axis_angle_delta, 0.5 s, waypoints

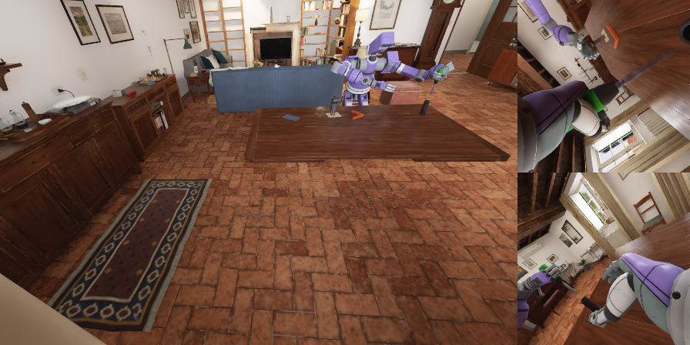R 551 49 996, -20 95 -26, 98 20 0, 70, tips 15 4 124, 21 89 125, 4 90 125, -13 90 121. L 659 363 1071, 98 -17 -12, 18 98 9, 0, tips 14 -39 123, 18 -47 124, 7 -40 76, -10 -39 73. Base. Camera 2595 -940 1571, -80 -9 -59, -7 100 -5

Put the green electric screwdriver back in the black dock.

right position: 0.0 0.0 0.0; gripper: 7.0; thumb: 0.0 0.0 0.0; index: 0.0 0.0 0.0; middle: 0.0 0.0 0.0; ring: 0.0 0.0 0.0
left position: -0.3 -0.5 -1.7; rotation: 0.39 0.92 0.03 0.5; thumb: 0.9 -2.5 -1.1; index: 0.5 2.4 -1.3; middle: 0.0 -0.1 -0.5; ring: 0.0 -0.1 -0.7
base: 0.0 0.0 0.0
